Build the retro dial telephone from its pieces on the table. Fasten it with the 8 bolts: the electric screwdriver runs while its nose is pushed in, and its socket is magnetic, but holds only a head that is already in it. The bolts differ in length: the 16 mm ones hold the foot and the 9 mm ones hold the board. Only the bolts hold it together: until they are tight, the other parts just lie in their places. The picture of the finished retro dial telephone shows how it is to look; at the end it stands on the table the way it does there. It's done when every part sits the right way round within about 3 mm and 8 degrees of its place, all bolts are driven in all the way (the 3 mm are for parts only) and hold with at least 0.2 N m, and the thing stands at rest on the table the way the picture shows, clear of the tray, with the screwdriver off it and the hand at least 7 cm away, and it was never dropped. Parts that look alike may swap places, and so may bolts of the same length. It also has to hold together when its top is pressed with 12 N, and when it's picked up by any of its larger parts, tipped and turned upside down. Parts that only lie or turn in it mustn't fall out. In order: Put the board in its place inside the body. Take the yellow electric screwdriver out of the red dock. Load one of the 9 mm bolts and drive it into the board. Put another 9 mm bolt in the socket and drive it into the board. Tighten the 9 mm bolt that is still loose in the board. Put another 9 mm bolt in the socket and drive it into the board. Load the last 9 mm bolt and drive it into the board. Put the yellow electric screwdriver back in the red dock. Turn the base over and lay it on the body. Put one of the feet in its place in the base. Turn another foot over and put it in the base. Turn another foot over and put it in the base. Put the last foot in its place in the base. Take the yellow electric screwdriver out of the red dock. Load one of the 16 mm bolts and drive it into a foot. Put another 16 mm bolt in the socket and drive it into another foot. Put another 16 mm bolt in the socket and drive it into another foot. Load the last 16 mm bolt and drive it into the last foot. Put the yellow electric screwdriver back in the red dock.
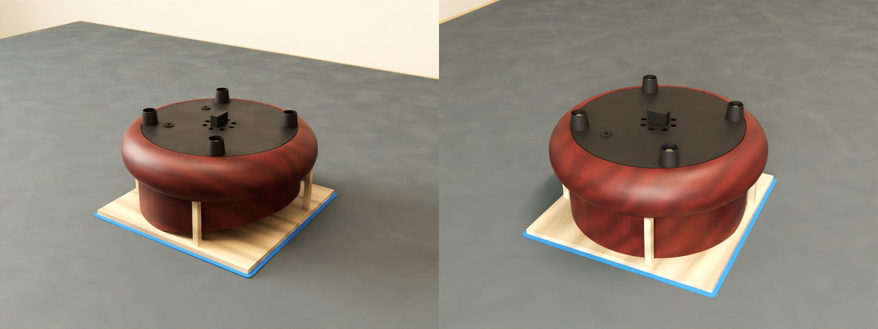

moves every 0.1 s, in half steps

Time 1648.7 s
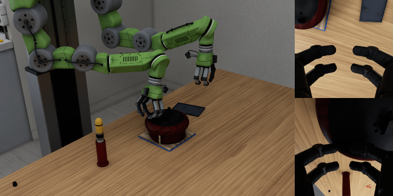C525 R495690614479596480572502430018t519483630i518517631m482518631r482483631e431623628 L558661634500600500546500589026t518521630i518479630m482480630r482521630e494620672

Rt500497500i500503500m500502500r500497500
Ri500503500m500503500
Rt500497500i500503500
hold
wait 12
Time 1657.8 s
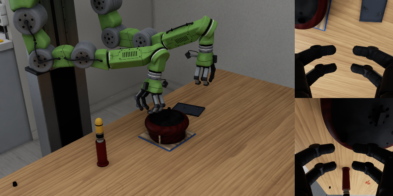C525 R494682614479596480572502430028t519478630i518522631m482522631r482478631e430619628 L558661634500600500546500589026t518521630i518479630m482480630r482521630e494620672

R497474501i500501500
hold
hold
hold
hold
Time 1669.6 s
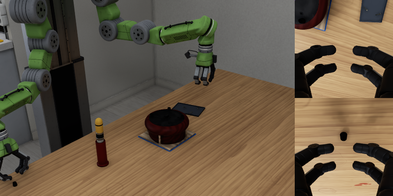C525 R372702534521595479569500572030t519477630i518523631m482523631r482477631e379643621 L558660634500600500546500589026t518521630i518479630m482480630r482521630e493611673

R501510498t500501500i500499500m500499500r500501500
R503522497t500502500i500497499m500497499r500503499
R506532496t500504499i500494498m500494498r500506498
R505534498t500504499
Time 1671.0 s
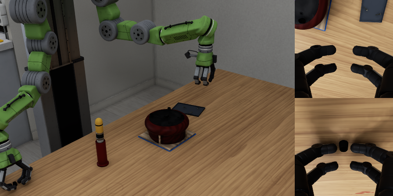C525 R373712532521595479569500572020t519482630i518518630m482518630r482482630e379645619 L558660634500600500546500589026t518521630i518479630m482480630r482521630e493611673

Rt500504498i500494497m500494497r500506497
hold
Rt500503500i500496499m500496499r500504499
Rt500497502i500502502m500502502r500498502
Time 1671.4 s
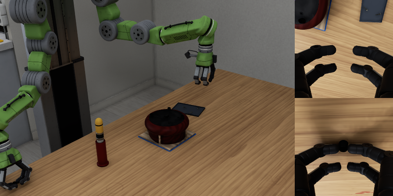C525 R373712532521595479569500572011t519486629i518513628m482512628r482487628e379645619 L558660634500600500546500589026t518521630i518479630m482480630r482521630e493611673

Rt500498501i500501502m500502502r500498502
Rt499500500i500498500m500499500r500501500
Rt500501500i500500501m500501501r500499501
Rt500501501
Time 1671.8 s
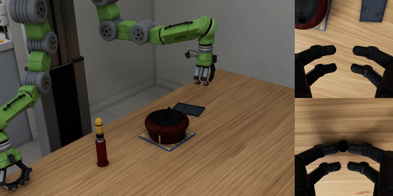C525 R373712532521595479569500572013t518485630i518514630m482514629r482486630e379645619 L558660634500600500546500589026t518521630i518479630m482480630r482521630e493611673

Rt500501501i500500501m500500501r500500501
Rt500503499i500496498m500496498r500504498
Rt500504498i500494497m500494497r500506497
R499500502t500504498i500494497
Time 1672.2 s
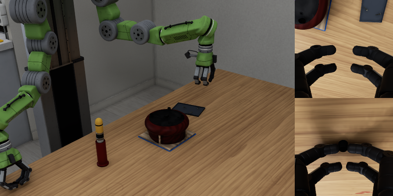C525 R373712532521595479569500572010t518486630i518513630m482510628r482490628e379645619 L558660634500600500546500589026t518521630i518479630m482480630r482521630e493611673

Rm500496499r500504499
Rt500504499
hold
Rt500503499i500496499m500501501r500500501
Rt500502499i500497499m500502501r500498501
Rm500503501r500497501
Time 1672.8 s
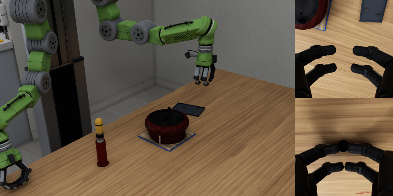C525 R373712532521595479569500572010t518487630i518513630m482509628r482491628e379645619 L558660634500600500546500589026t518521630i518479630m482480630r482521630e493611673

Rt500501500i500498500m500503502
Rr500498502
Ri500499500m500502501r500498501
hold
Rt500501499
hold
hold
hold
Rt500501500
hold
Ri500498499
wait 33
R499496502
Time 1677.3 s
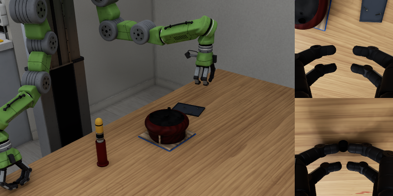C525 R373712532521595479569500572011t518486631i518513630m482512630r482488630e379645619 L558660634500600500546500589026t518521630i518479630m482480630r482521630e493611673

R499490502
R503480497t500502499
R510470491
R524462480i500499500
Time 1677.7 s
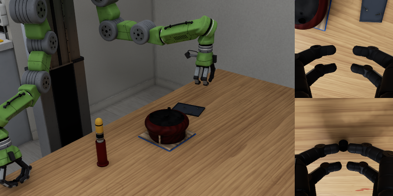C525 R375708531521595479569501572011t518486631i518513630m482512630r482488630e379644619 L558660634500600500546500589026t518521630i518479630m482480630r482521630e493611673

R540456470
R555454461t500501499
R569458458
R577466460
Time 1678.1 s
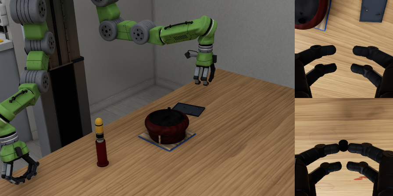C525 R386699523521595479569501572011t518486630i518513631m482512630r482488630e380642613 L558660634500600500546500589026t518521630i518479630m482480630r482521630e493611673

R583472462
R585478466t500501500i500498499
R587478467
R589478467
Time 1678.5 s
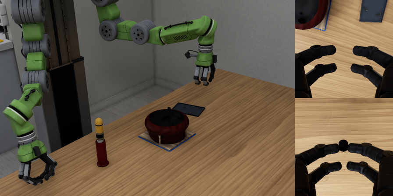C525 R405694514521596479569501572011t518486631i518513631m482512630r482488630e384639604 L558660634500600500546500589026t518521630i518479630m482480630r482521630e493611673

R591480468
R591480477
R594478490
R593480507
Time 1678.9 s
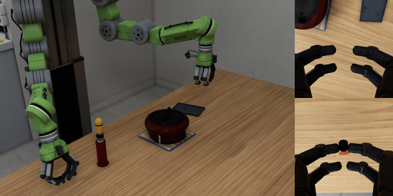C525 R426689509521595479569501572011t518486631i518513631m482512630r482488630e391635596 L558660633500600500546500589026t518521630i518479630m482480630r482521630e492611674

R594482520499500497500
R594484529
R596486530
R594486529i500499499
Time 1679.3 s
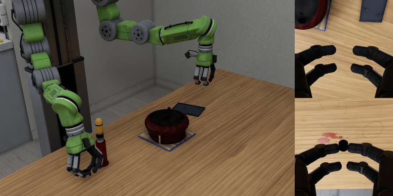C525 R448686514521595478570501572011t518486631i518513631m482512630r482488630e398633596 L558660634500600500546500589026t518521630i518479630m482480630r482521630e492611674

R592488530
R589488535
R583490544
R584488548i500498499
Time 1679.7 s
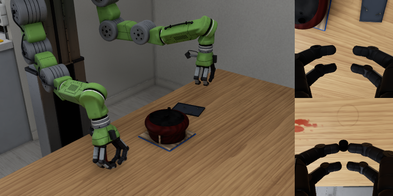C525 R468684521521595478570501572011t518486631i518514631m482512630r482488630e407631596 L558660634500600500546500589026t518521630i518479630m482480630r482521630e492611674

R584486553
R581484554
R578490557
R572492559
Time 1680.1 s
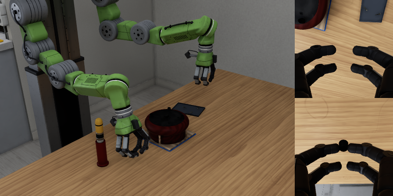C525 R486682533521595478570501572011t518486631i518513630m482512630r482488630e415628598 L558660634500600500546500589026t518521630i518479630m482480630r482521630e492611674

R565490564
R558488572
R549490581
R542492587
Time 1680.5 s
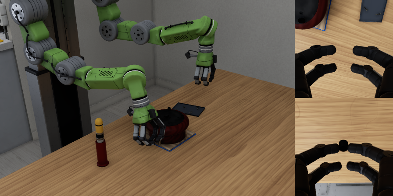C525 R500680549522595478570501572011t518486631i518513630m482512630r482488630e421626604 L558661634500600500546500589026t518521630i518479630m482480630r482521630e492611674

R538496591
R535498592
R534498592
R531500593
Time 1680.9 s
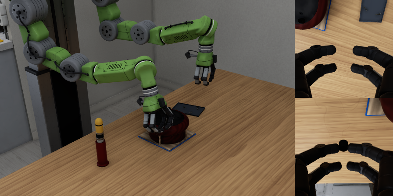C525 R509679569522595477570501572011t518486631i518513630m482512630r482488630e423627612 L558660634500600500546500589026t518521630i518479630m482480630r482521630e492611674

R528504594501500498500e511508534
R522508589
R513514578
R508512561
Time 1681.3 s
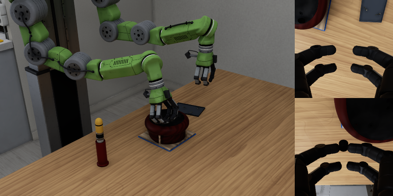C525 R514681586522595477570501572011t518486631i518513630m482512630r482488630e425628619 L558661634500600500546500589026t518521630i518479630m482480630r482521630e493612674

R503510543
R500506524
hold
hold
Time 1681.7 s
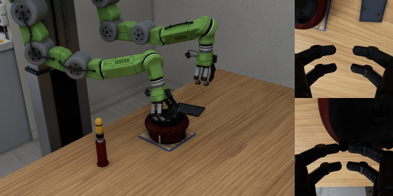C525 R515683594522595477570501572011t518486631i518513630m482512630r482488630e425629621 L558660634500600500546500589026t518521630i518479630m482480630r482521630e493612673

hold
hold
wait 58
Rt500501499
hold
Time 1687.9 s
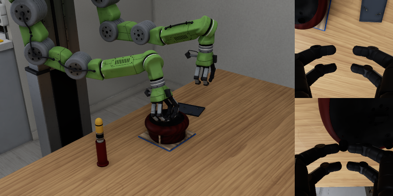C525 R515683594523595477570500572011t518486631i518513630m482512630r482488630e425629621 L558661634500600500546500589026t518521630i518479630m482480630r482521630e493612674

hold
Ri501498500
Rm500499500r500501500
hold
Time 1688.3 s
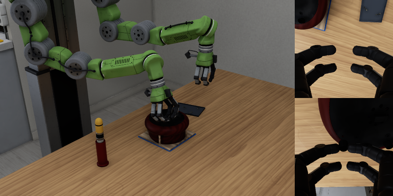C525 R515683594523595477570500572011t518486630i518513631m482512630r482488630e425629621 L558661634500600500546500589026t518521630i518479630m482480630r482521630e493612674

Ri501498499
Ri501498499
Ri501498499
Rt500501500m500501500r500499500
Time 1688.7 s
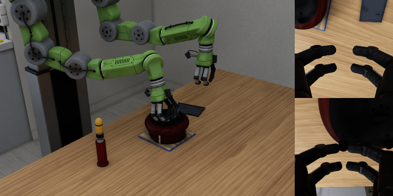C525 R515683594523595477570500572011t518486630i518513631m482511630r482489630e425629621 L558661634500600500546500589026t518521630i518479630m482480630r482521630e493612674

hold
Ri501499499
hold
R497502501
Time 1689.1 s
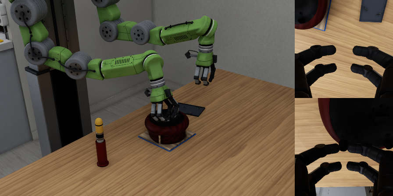C525 R515683594523595477570500572011t518486631i518513631m482512630r482488630e425629621 L558661634500600500546500589026t518521630i518479630m482480630r482521630e493612674

R497510501497500501500
R497516501
R497518501
R499516502
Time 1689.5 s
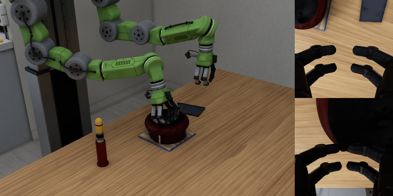C525 R515687594522595476570502572011t518486631i518513631m482512630r482488630e425629621 L558661634500600500546500589026t518521630i518479630m482480630r482521630e493612674

R499510502498500499500
R496506500
R496504500
hold
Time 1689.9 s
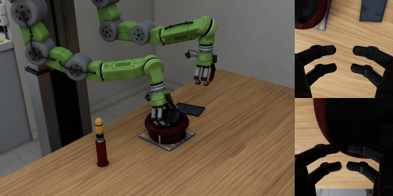C525 R515689595522594476570502572011t518486631i518513631m482512630r482488630e425630622 L558661634500600500546500589026t518521630i518479630m482480630r482521630e493612674

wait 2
Ri500499500
Rt500501500
Rt500499500i500501500m500501500r500499500
Rt500498500i500502500m500502500r500498500
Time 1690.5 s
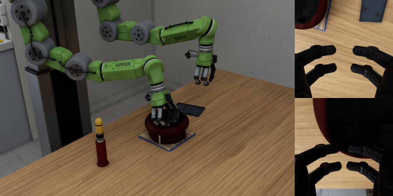C525 R515689595522594476570502572011t518486631i518514631m482512630r482488630e425630622 L558661634500600500546500589026t518521630i518479630m482480630r482521630e493612674

Rt500497500i500503500m500503500r500497500
Rt500497500i500503500m500503500r500497500
Rm500503501r500497501
hold
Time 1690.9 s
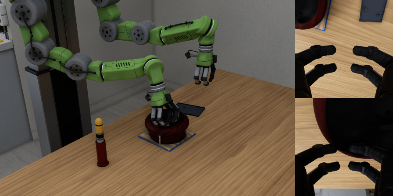C525 R515689595522594476570502572018t518483631i518517631m482516630r482484630e425630622 L558661634500600500546500589026t518521630i518479630m482480630r482521630e493612674

Rt500498500i500502500m500503501r500497501
Rt500497500i500503500m500504500r500496500
Rm500504500r500496500
hold
hold
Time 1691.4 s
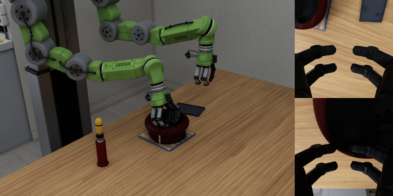C525 R515689595522594476570502572024t518480631i518520631m482520631r482480631e425630622 L558661634500600500546500589026t518521630i518479630m482480630r482521630e493612674

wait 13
R496496498t500498500i500502500m500501500r500499500
R496484498
R496474498t500499500
R496470498
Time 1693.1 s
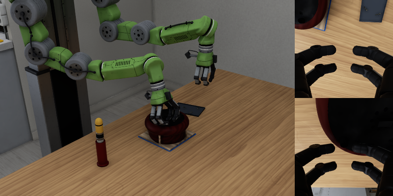C525 R515686594522594476570502572027t518478631i518522631m482521631r482479631e425629622 L558661634500600500546500589026t518521630i518479630m482480630r482521630e493612674

R496472498
R496484498
R498494499
hold
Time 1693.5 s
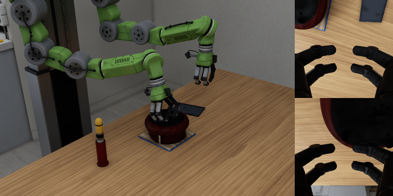C525 R515682594522594476570502572027t518478631i518522631m482521631r482479631e425628621 L558660634500600500546500589026t518521630i518479630m482480630r482521630e493612674

hold
hold
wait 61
R497494501t500499500i500501500m500502500r500498500
R497480501
